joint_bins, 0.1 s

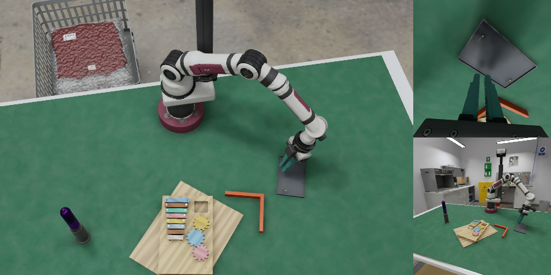R joints -53 54 79 -33 72 116, 299 317 45, 3 -29 -96, 97 24 -4, 9. Camera 978 -49 1504, -50 7 -87, 16 99 -1

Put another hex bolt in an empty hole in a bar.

127 127 129 137 120 148 31
